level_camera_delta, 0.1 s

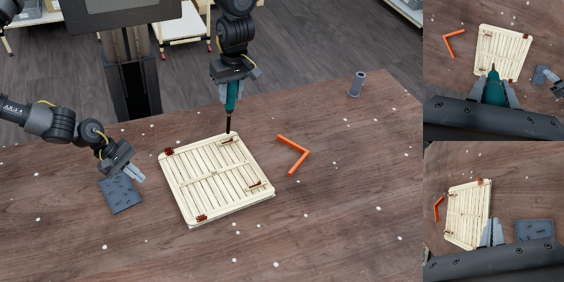R -208 892 658, 62 77 -15, -67 42 -61, 2. L 58 667 771, 0 100 1, -92 0 -39, 34. Base. Camera 1007, 1 74 67, 100 -1 0

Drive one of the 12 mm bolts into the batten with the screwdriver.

R526490498475483481501 L455486466499489500466 B500500500
